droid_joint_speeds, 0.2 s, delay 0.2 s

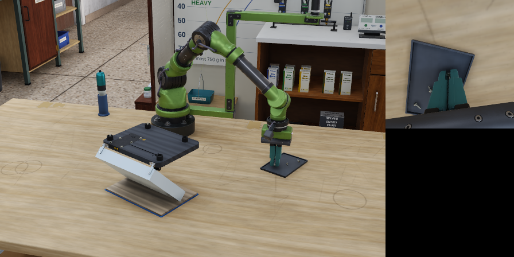R joints -43 45 28 92 -41 59 -114, 214 419 21, 0 0 -100, -1 -100 0, 6. Camera 1824 575 840, -88 -24 -40, -26 97 -1

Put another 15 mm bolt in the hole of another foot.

[-0.01, 0.02, -0.01, 0.00, 0.00, -0.02, 0.02, 0.78]
